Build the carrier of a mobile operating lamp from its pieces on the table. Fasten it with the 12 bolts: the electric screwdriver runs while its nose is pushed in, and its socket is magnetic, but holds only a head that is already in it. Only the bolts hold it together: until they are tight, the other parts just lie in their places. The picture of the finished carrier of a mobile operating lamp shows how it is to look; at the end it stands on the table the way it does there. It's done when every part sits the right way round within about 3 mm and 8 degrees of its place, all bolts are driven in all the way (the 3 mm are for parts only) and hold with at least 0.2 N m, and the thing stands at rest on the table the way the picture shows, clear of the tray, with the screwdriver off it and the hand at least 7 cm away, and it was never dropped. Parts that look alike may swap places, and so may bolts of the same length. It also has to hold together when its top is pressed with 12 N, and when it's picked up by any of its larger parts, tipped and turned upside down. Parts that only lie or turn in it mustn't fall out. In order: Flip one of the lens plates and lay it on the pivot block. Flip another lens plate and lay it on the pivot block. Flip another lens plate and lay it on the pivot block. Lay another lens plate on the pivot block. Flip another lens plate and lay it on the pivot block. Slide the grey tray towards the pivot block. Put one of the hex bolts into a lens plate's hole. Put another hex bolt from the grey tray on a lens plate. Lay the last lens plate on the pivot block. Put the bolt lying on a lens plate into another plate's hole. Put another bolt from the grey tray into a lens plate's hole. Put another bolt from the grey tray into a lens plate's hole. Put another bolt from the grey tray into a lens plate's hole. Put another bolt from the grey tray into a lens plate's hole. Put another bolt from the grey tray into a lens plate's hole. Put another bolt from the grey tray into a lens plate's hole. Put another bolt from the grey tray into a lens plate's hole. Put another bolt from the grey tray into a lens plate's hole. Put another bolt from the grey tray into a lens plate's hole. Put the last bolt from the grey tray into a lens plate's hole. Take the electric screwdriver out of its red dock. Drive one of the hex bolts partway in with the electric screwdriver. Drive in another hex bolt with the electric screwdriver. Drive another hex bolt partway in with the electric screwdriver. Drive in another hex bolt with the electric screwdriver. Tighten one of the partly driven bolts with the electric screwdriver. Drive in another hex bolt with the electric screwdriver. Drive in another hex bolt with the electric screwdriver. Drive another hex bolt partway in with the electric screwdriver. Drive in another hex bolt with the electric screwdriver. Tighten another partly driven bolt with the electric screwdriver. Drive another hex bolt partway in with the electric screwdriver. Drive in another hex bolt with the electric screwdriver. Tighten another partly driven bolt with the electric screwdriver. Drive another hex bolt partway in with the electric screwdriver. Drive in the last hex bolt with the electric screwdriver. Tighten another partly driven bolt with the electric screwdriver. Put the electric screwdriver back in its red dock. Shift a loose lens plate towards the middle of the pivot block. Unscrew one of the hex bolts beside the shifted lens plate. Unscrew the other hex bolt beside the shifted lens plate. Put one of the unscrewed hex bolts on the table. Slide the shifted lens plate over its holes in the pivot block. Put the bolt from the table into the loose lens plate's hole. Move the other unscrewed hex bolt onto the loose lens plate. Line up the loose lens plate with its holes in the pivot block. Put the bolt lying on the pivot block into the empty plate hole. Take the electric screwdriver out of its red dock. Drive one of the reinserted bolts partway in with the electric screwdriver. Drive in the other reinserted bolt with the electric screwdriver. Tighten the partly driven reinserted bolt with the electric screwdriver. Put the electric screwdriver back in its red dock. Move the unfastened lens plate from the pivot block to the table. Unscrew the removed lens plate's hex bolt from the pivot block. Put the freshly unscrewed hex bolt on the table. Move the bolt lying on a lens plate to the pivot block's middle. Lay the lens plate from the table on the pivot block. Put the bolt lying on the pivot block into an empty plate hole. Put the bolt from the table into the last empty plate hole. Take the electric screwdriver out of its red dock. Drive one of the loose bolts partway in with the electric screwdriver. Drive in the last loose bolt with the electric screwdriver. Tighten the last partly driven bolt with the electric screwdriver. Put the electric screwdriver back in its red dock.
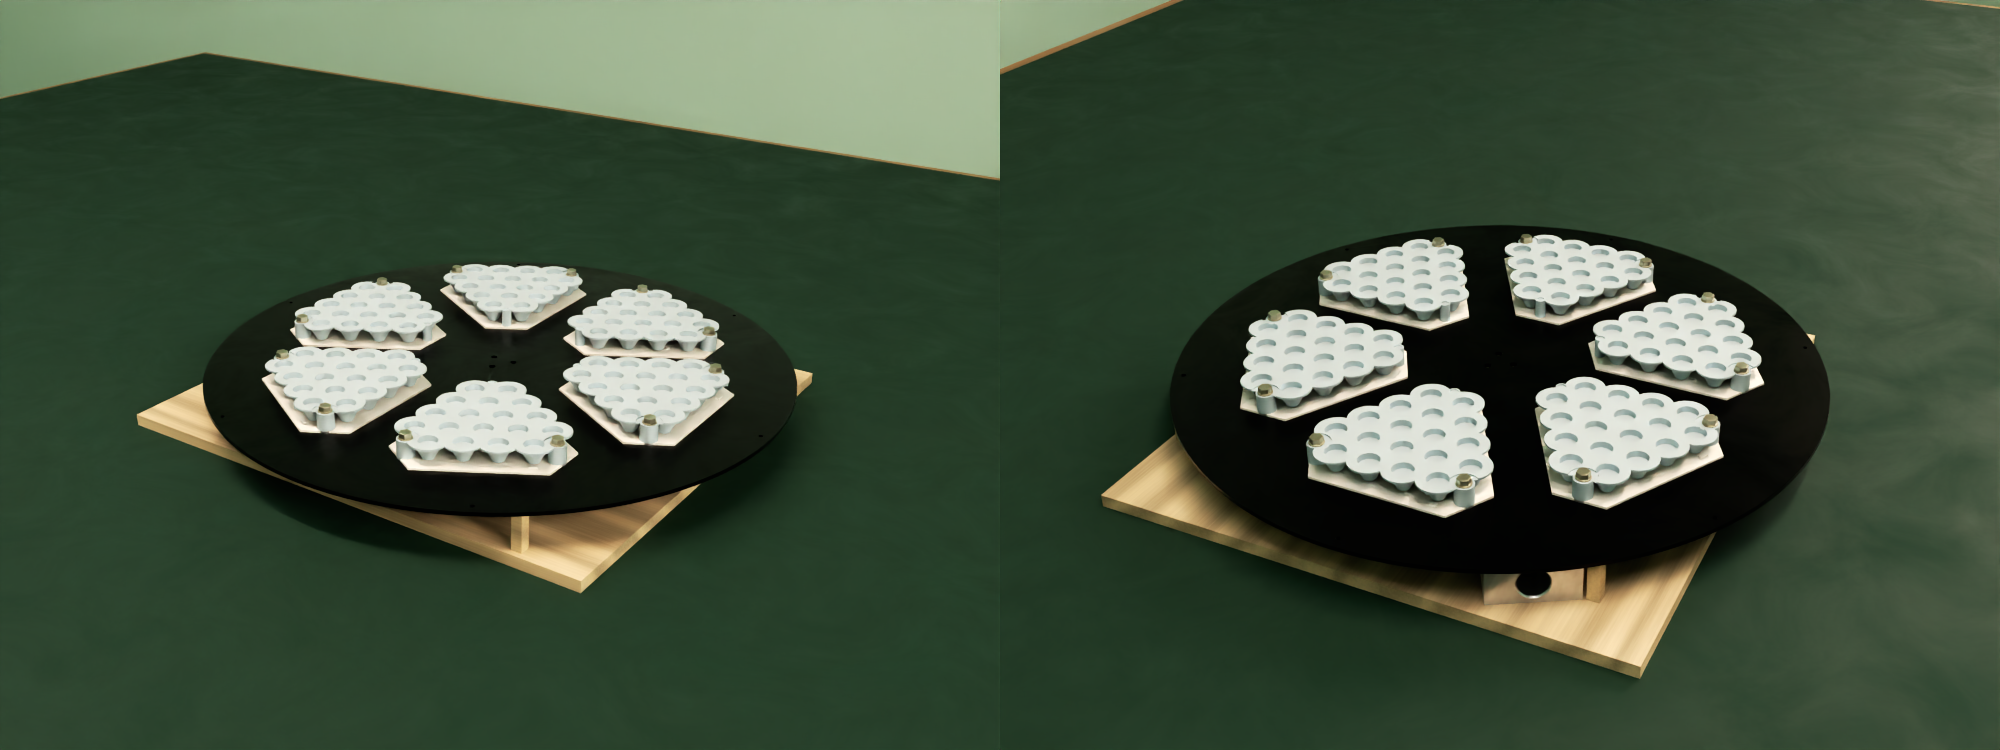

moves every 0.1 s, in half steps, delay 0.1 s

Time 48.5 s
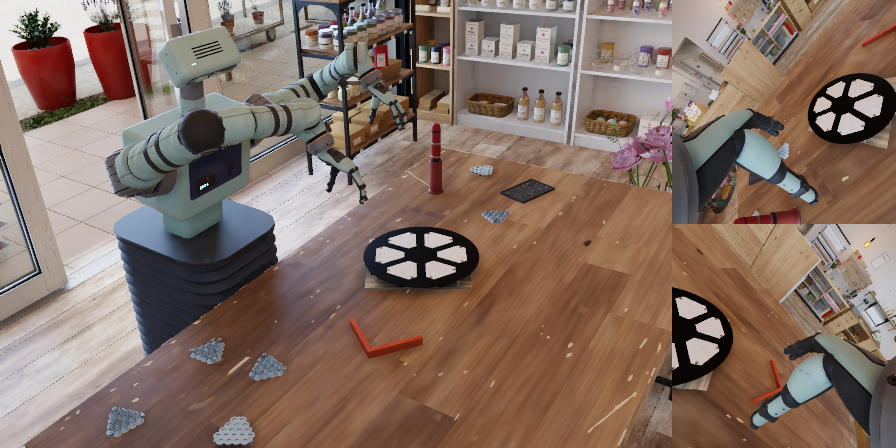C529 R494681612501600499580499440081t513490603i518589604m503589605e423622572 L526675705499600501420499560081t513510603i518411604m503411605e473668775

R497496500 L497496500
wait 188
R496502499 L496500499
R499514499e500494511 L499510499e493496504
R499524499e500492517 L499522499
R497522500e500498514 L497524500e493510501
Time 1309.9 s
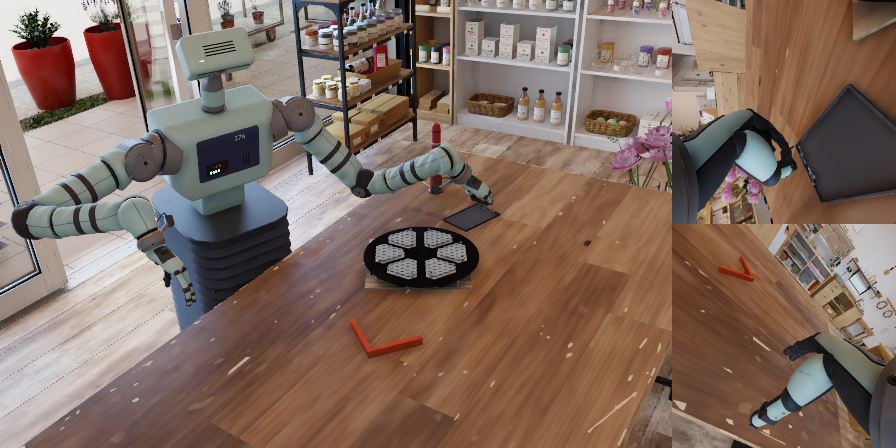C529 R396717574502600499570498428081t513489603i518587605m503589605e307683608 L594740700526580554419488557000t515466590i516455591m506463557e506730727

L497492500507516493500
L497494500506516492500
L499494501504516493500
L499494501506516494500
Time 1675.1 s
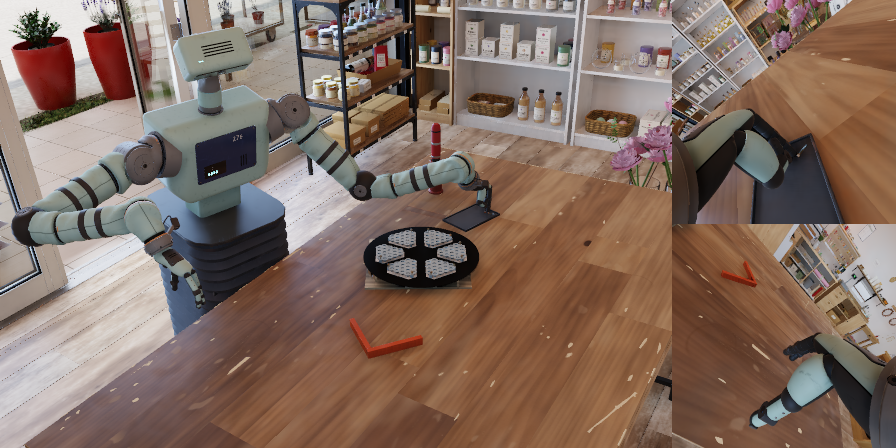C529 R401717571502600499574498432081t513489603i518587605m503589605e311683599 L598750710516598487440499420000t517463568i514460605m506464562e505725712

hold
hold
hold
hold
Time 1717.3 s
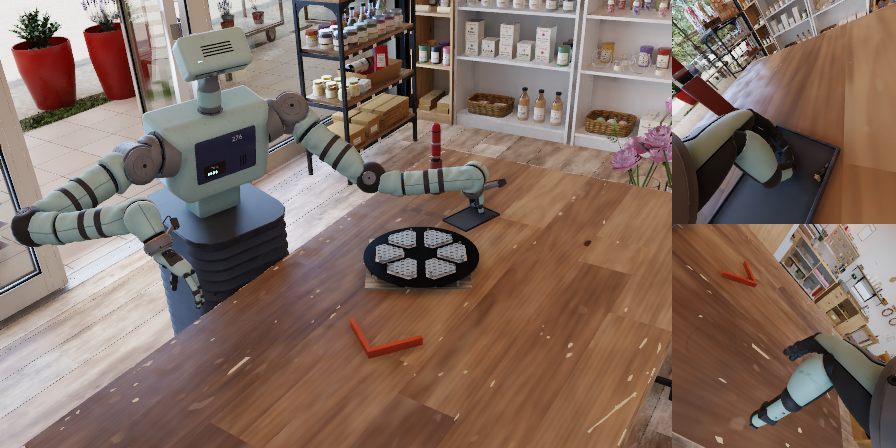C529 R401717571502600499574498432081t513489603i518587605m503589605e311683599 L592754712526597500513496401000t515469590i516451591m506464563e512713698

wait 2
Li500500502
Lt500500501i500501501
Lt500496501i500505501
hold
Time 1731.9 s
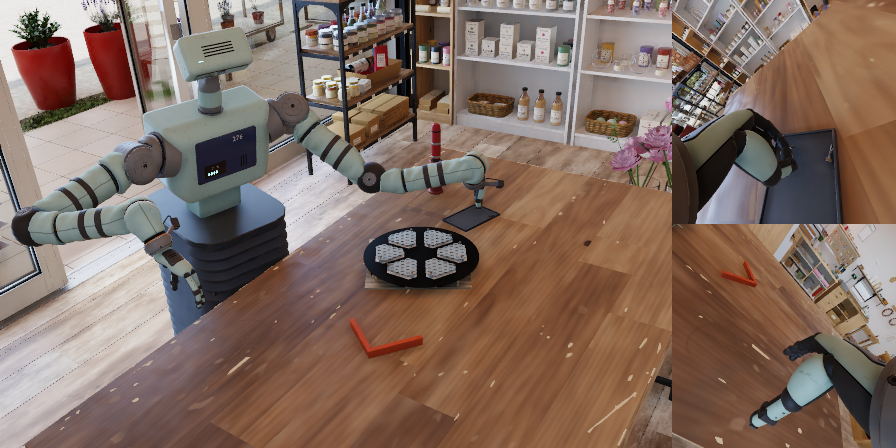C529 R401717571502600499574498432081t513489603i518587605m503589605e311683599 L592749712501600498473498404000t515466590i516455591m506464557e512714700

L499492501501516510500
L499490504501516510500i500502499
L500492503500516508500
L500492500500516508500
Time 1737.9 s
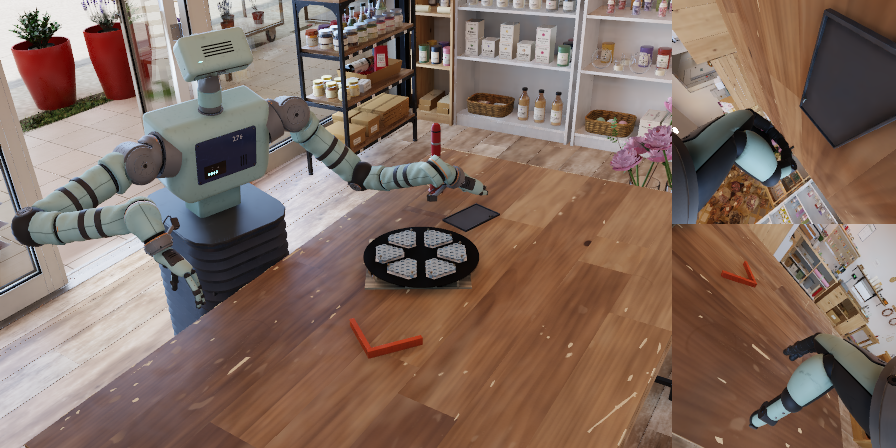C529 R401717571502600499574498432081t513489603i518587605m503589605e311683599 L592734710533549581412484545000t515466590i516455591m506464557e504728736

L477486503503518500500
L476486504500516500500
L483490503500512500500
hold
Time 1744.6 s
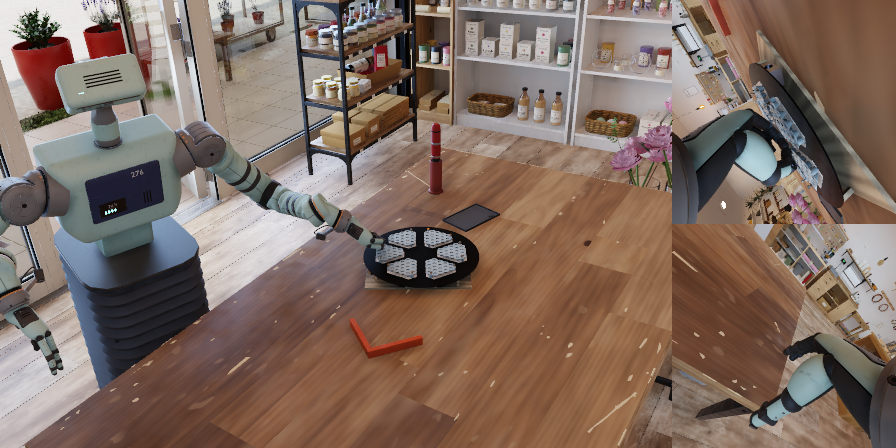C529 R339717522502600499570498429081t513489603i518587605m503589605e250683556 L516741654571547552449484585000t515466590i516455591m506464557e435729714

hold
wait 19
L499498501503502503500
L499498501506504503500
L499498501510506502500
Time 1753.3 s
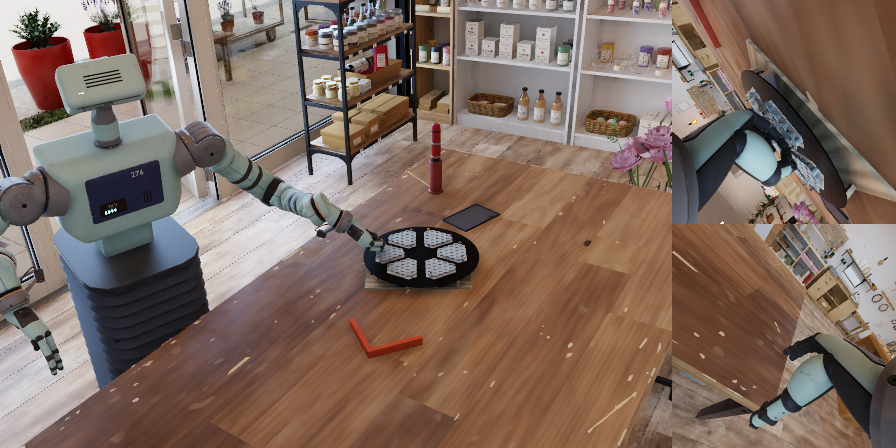C529 R339717522502600499570498429081t513489603i518587605m503589605e250683556 L516742654573545552455474585000t515466590i516455591m506464557e437727715

hold
L500500503
L500500503
hold
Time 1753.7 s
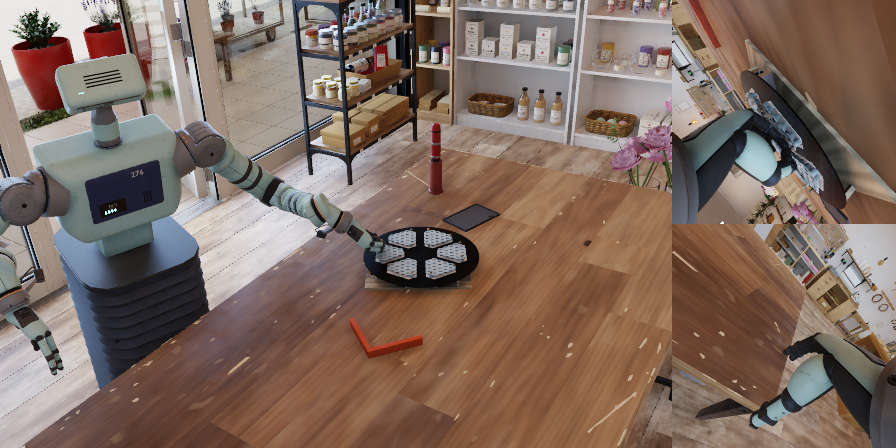C529 R339717522502600499570498429081t513489603i518587605m503589605e250683556 L516742654573545552455474585000t515466590i516455591m506464557e437727715

hold
hold
Lt501498500
hold
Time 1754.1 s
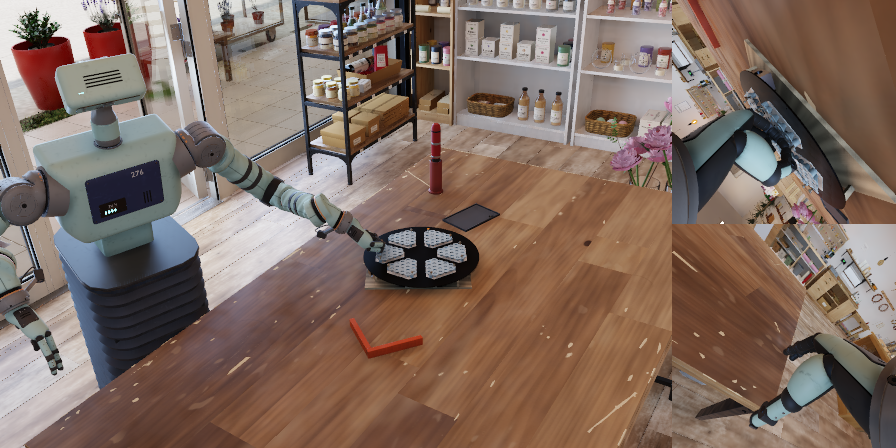C529 R339717522502600499570498429081t513489603i518587605m503589605e250683556 L516742654573545552455474585000t515466590i516455591m506464557e437727715

hold
hold
hold
hold
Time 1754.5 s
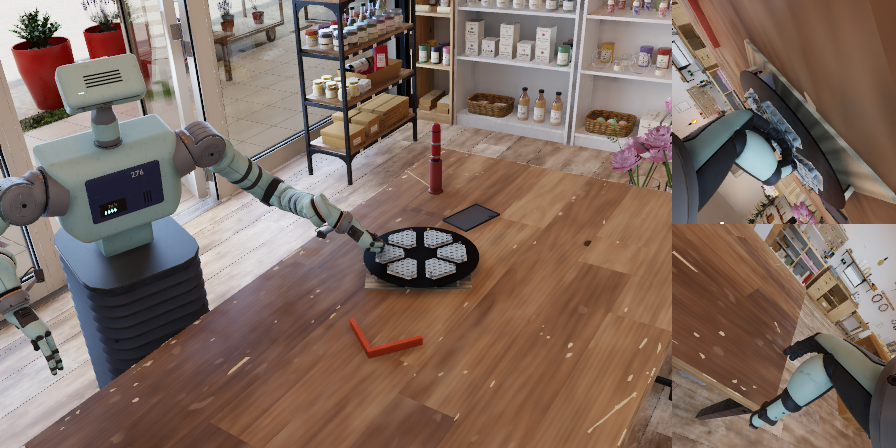C529 R339717522502600499570498429081t513489603i518587605m503589605e250683556 L516742654573545552455474585000t515466591i516455591m506464557e437727715

hold
hold
hold
hold
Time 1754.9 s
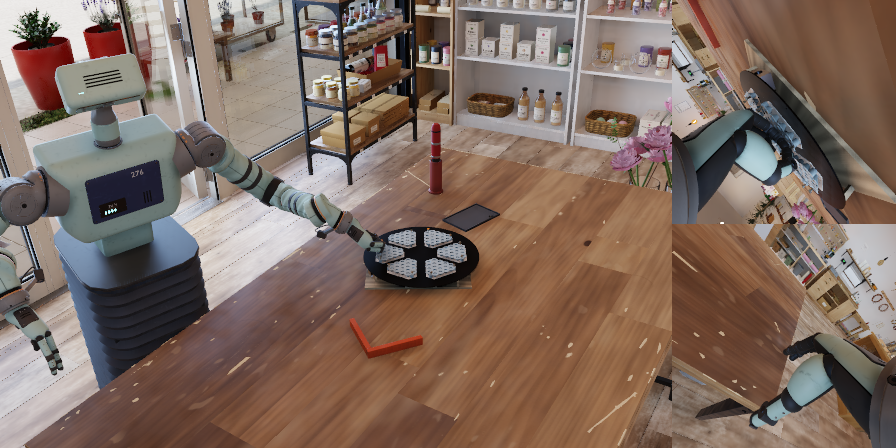C529 R339717522502600499570498429081t513489603i518587605m503589605e250683556 L516742654573545552455474585000t515466591i516455591m506464557e437727715

hold
hold
hold
hold
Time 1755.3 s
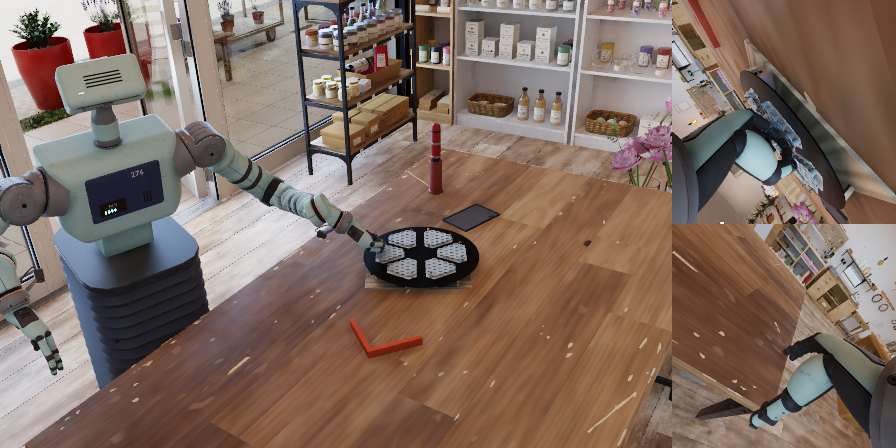C529 R339717522502600499570498429081t513489603i518587605m503589605e250683556 L516742654573545552455474585000t515466591i516455591m506464557e437727715

hold
hold
hold
hold
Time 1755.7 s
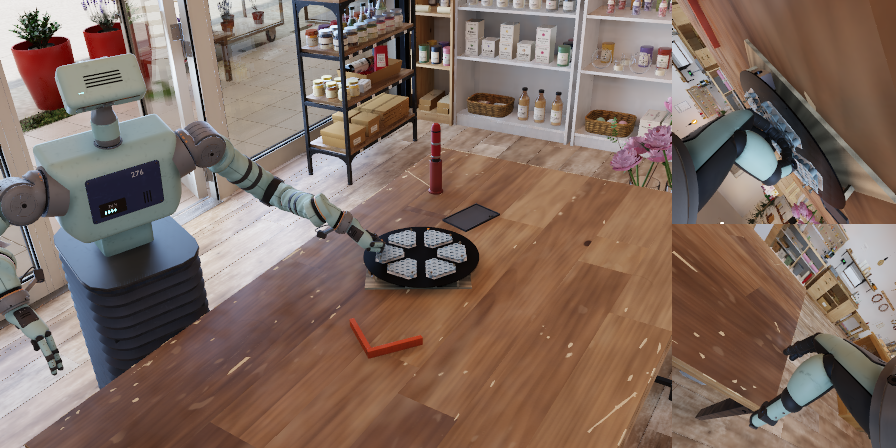C529 R339717522502600499570498429081t513489603i518587605m503589605e250683556 L516742654573545552455474585000t515466591i516455591m506464557e437727715

Lt500498499
hold
hold
hold
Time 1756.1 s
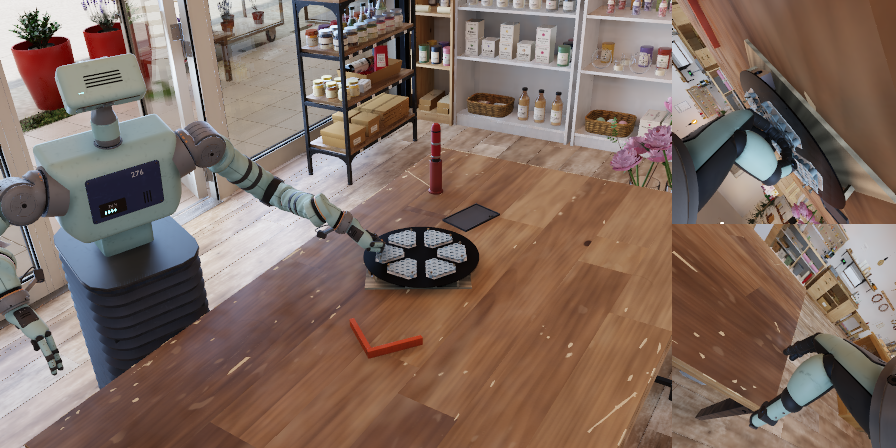C529 R339717522502600499570498429081t513489603i518587605m503589605e250683556 L516742654573545552455474585000t515466591i516455591m506464557e437727715

hold
hold
hold
hold
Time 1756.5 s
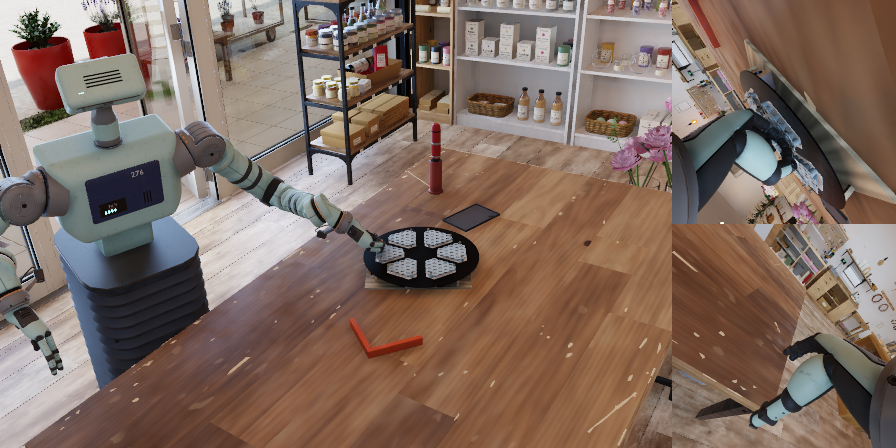C529 R339717522502600499570498429081t513489603i518587605m503589605e250683556 L516742654573545552455474585000t515466591i516455591m506464557e437727715

hold
hold
hold
hold
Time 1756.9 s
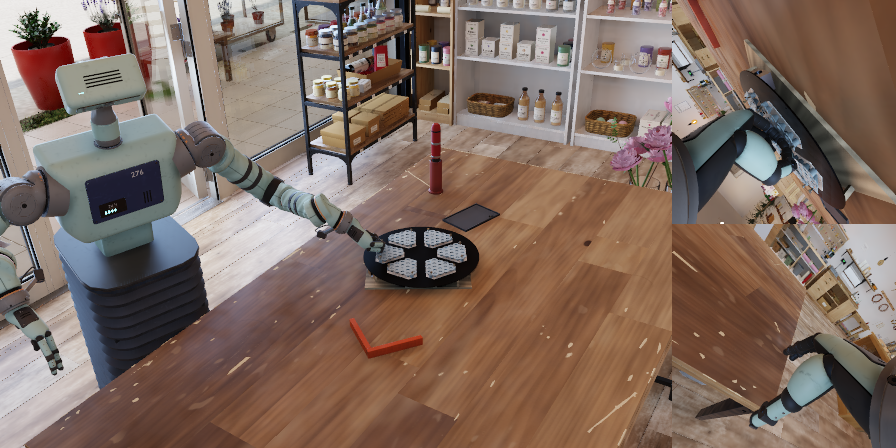C529 R339717522502600499570498429081t513489603i518587605m503589605e250683556 L516742654573545552455474585000t515466591i516455591m506464557e437727715

hold
hold
hold
hold
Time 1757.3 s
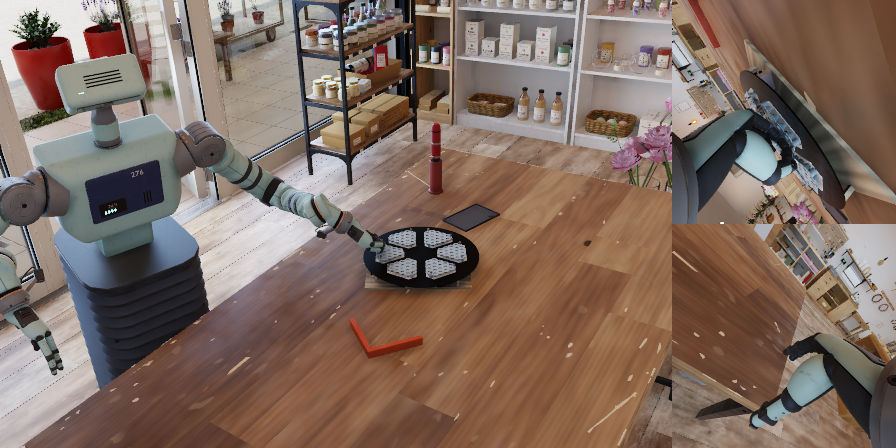C529 R339717522502600499570498429081t513489603i518587605m503589605e250683556 L516742654573545552455474585000t515466591i516455591m506464557e437727715

hold
hold
hold
hold
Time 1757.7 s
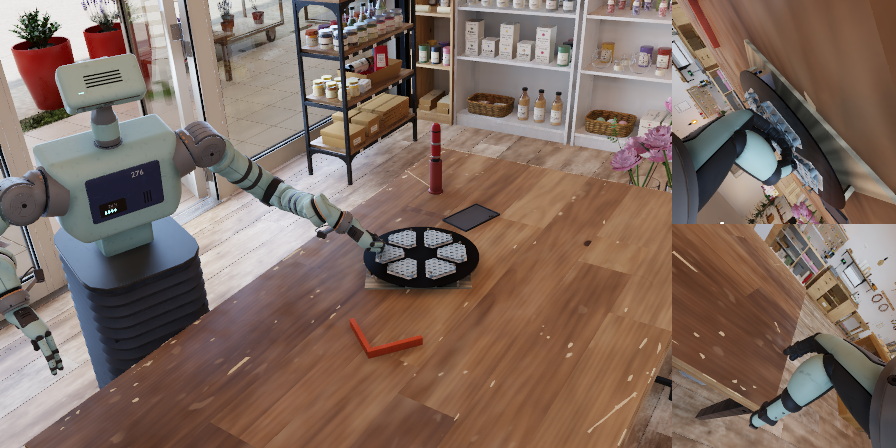C529 R339717522502600499570498429081t513489603i518587605m503589605e250683556 L516742654573545552455474585000t515466591i516455591m506464557e437727715

hold
hold
hold
hold
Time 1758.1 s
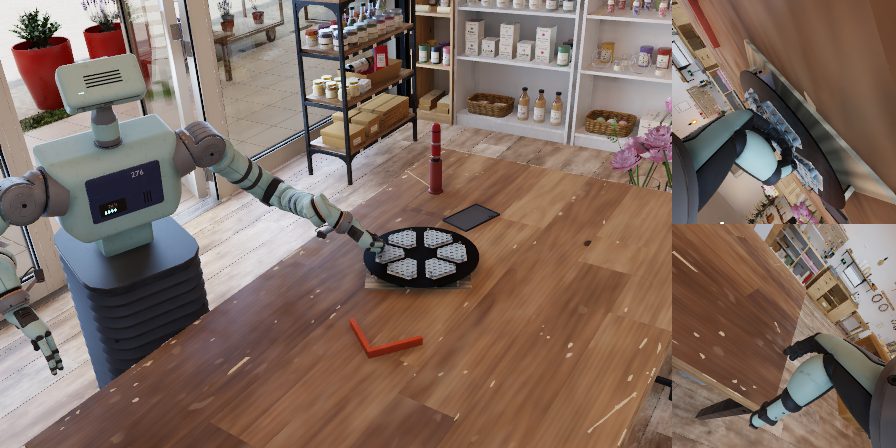C529 R339717522502600499570498429081t513489603i518587605m503589605e250683556 L516742654573545552455474585000t515466591i516455591m506464557e437727715

hold
hold
hold
hold
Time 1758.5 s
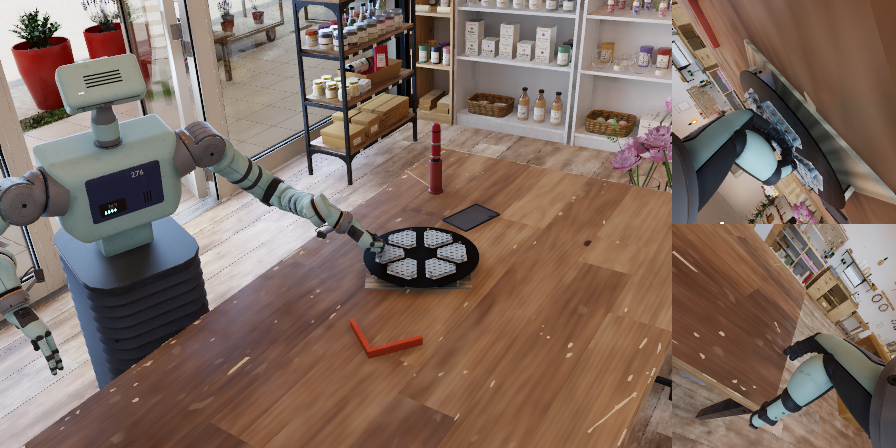C529 R339717522502600499570498429081t513489603i518587605m503589605e250683556 L516742654573545552455474585000t515466591i516455591m506464557e437727715

hold
hold
hold
hold
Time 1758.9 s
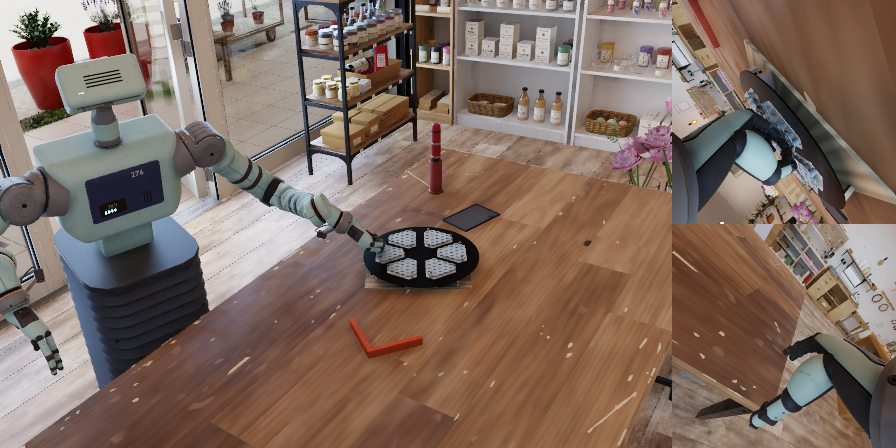C529 R339717522502600499570498429081t513489603i518587605m503589605e250683556 L516742654573545552455474585000t515466591i516455591m506464557e437727715

L500496500
hold
L499496499
L500496497
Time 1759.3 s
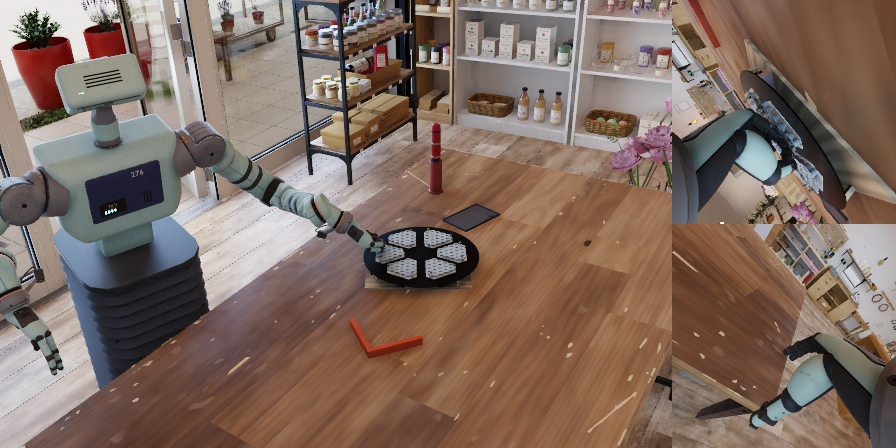C529 R339717522502600499570498429081t513489603i518587605m503589605e250683556 L516742654573545552455474585000t515466591i516455591m506464557e437727714

hold
hold
hold
L499498501
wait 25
Li500501500
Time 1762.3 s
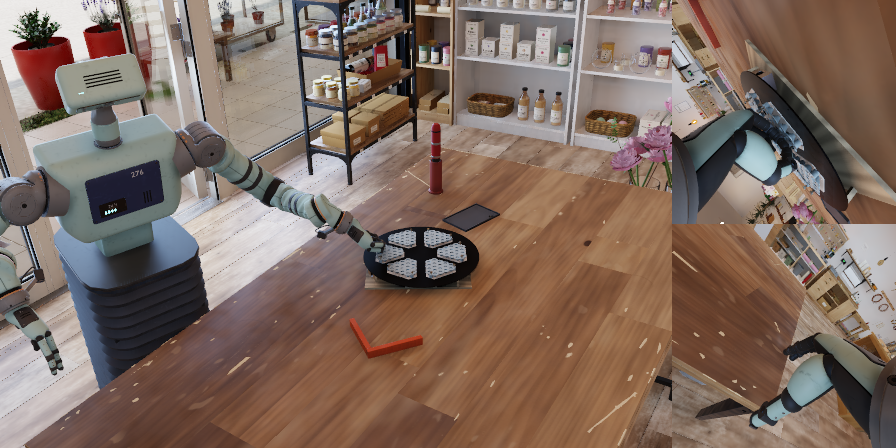C529 R339717522502600499570498429081t513489603i518587605m503589605e250683556 L516742654573545552455474585000t515466591i516455591m506464557e437727714

hold
hold
Lt500498498
Li500502499
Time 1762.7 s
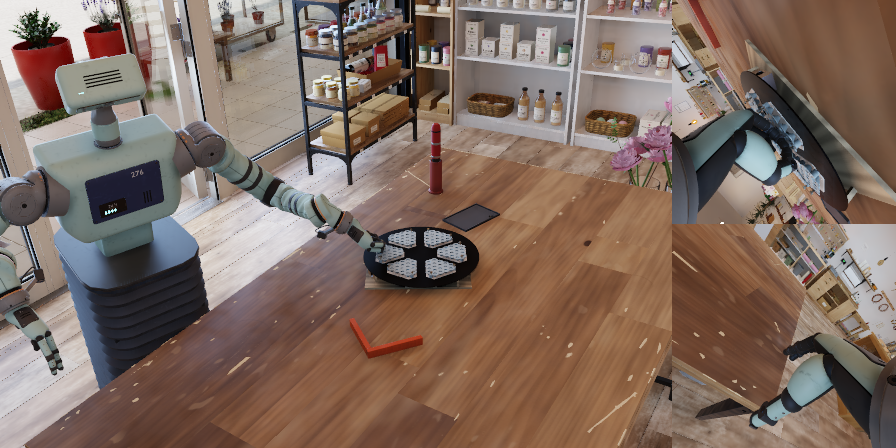C529 R339717522502600499570498429081t513489603i518587605m503589605e250683556 L516742654573545552455474585000t515466591i516455591m506464557e437727714

hold
hold
hold
Lt500497499
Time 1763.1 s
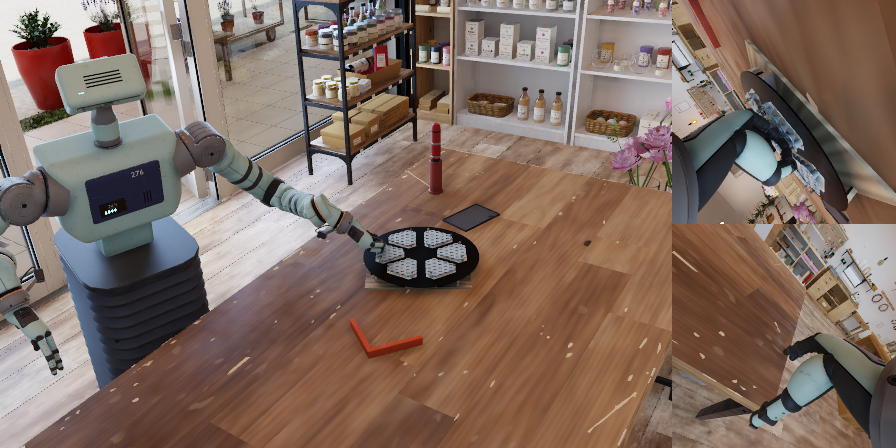C529 R339717522502600499570498429081t513489603i518587605m503589605e250683556 L516742654573545552455474585000t515466590i516456591m506464557e437727714

hold
hold
hold
hold
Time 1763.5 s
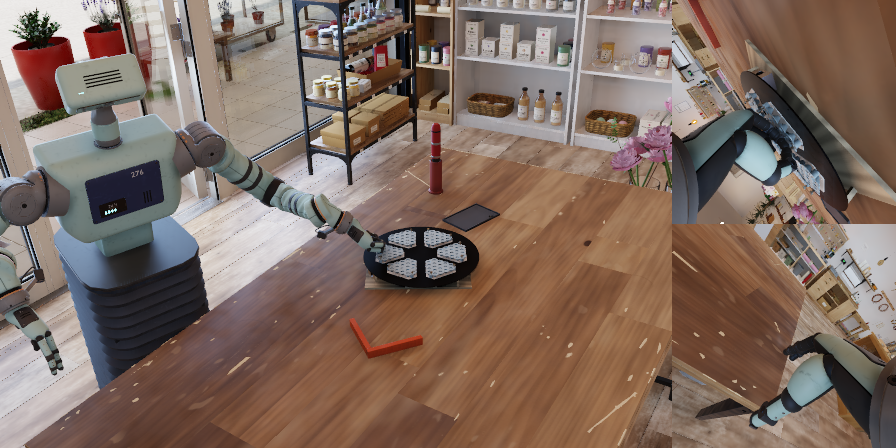C529 R339717522502600499570498429081t513489603i518587605m503589605e250683556 L516742654573545552455474585000t515466591i516456591m506464557e437727714

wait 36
L497496503
L496496504
hold
L497496500
hold
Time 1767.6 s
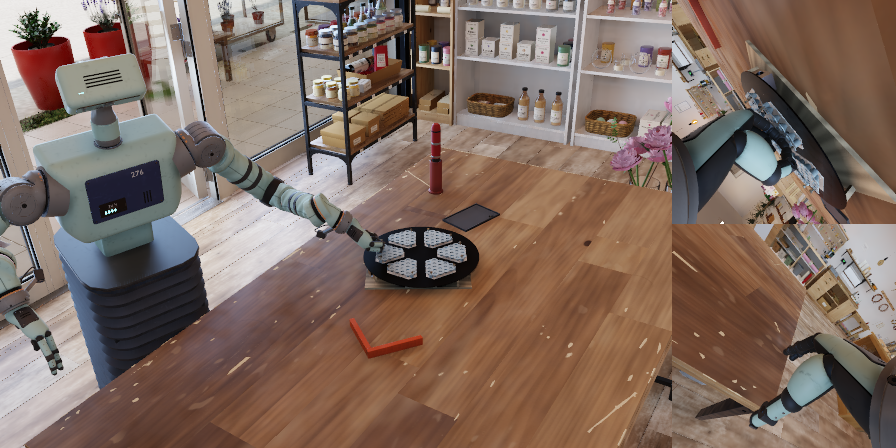C529 R339717522502600499570498429081t513489603i518587605m503589605e250683556 L516742654573545552455474585000t515466591i516456591m506464557e437727714

L499498501
hold
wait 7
Lt501498498
hold
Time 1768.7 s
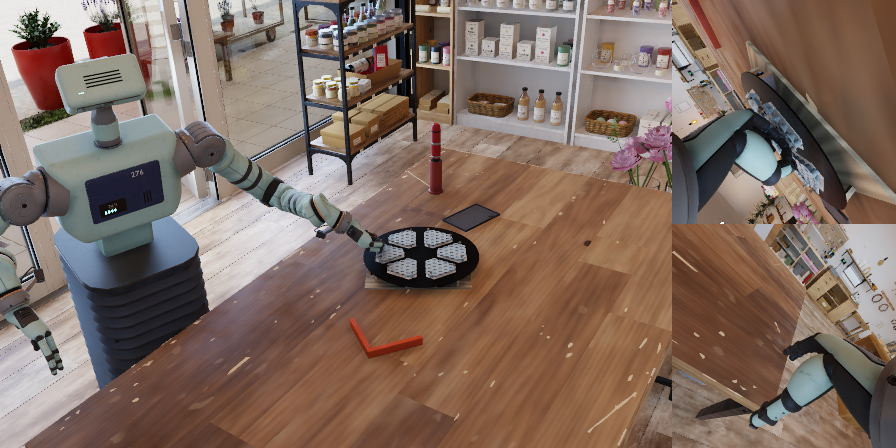C529 R339717522502600499570498429081t513489603i518587605m503589605e250683556 L516742654573545552455474585000t515466591i516456591m506464557e437727714

Lt501498499
hold
hold
hold
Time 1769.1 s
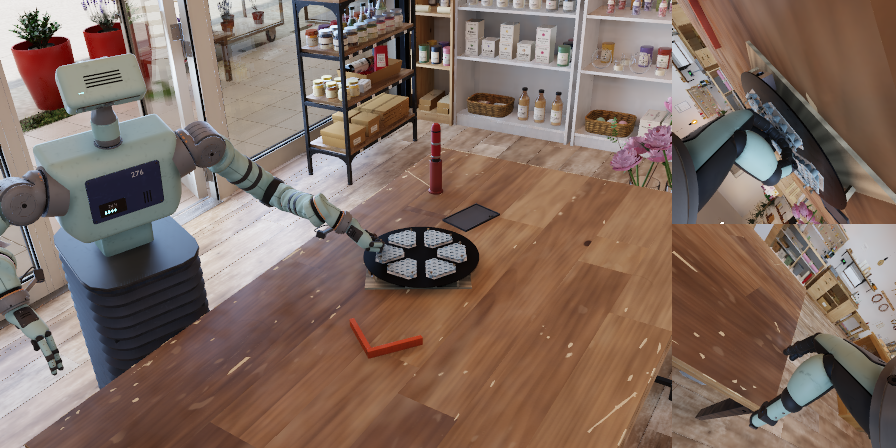C529 R339717522502600499570498429081t513489603i518587605m503589605e250683556 L516742654573545552455474585000t516466591i516456591m506464557e437727714

hold
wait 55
L499500501
Lt500497499
hold
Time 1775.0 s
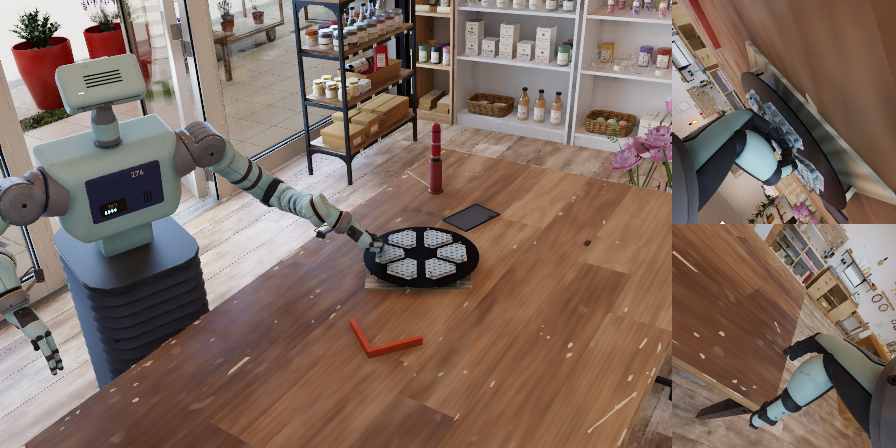C529 R339717522502600499570498429081t513489603i518587605m503589605e250683556 L516742654573545552455474585000t516466591i516456591m506464557e437727714

hold
hold
hold
hold
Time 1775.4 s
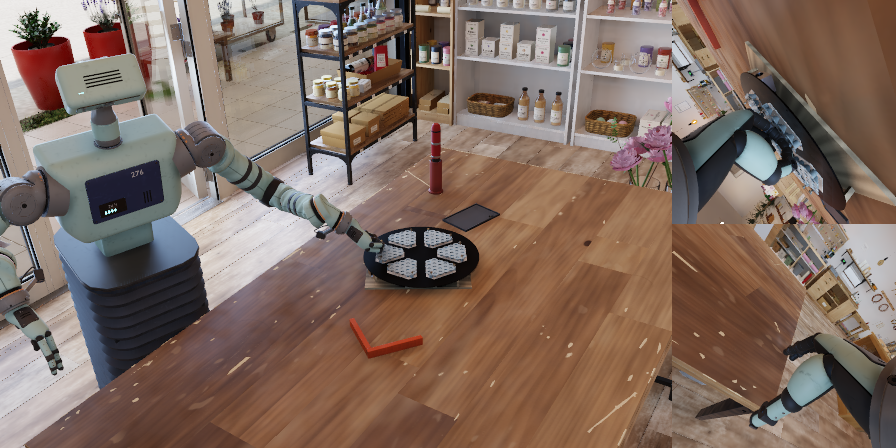C529 R339717522502600499570498429081t513489603i518587605m503589605e250683556 L516743654573545552455474585000t515466591i516455592m506464557e437727714

hold
hold
hold
hold
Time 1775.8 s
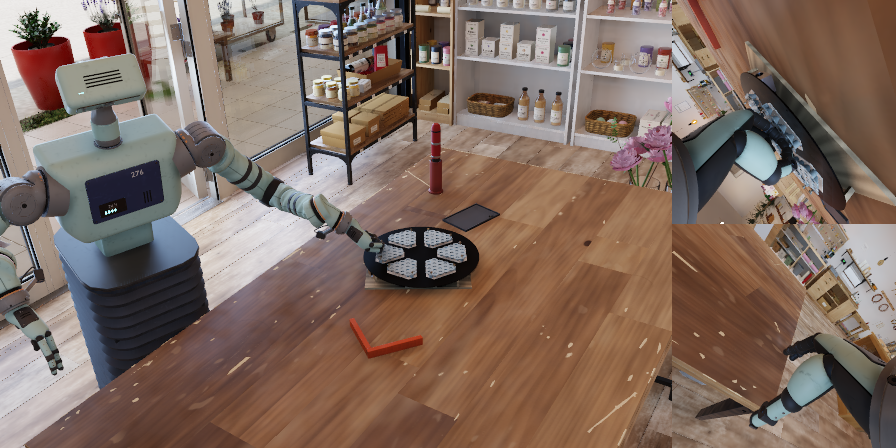C529 R339717522502600499570498429081t513489603i518587605m503589605e250683556 L516743654573545552455474585000t515466591i516455592m506464557e437727714

hold
hold
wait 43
Lt499498498
hold
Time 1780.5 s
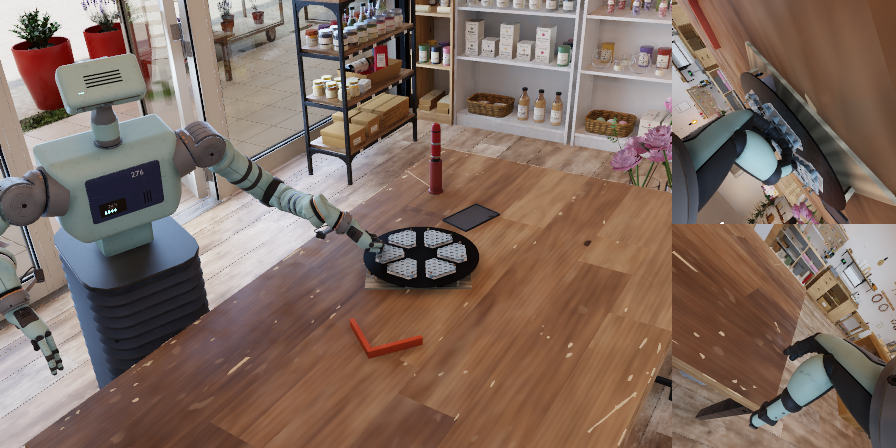C529 R339717522502600499570498429081t513489603i518587605m503589605e250683556 L516743654573545552455474585000t515466591i516455591m506464557e437727714

hold
hold
hold
hold
